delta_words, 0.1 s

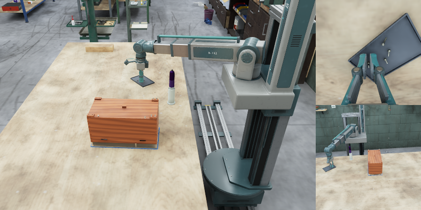R -108 869 1634, 0 100 -1, 2 1 100, 6. Base. Camera 899, 0 55 84, 100 0 0

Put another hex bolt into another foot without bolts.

R left 15 up 22 near 34 tipnear 5 ccw 6 tipleft 4 close 6
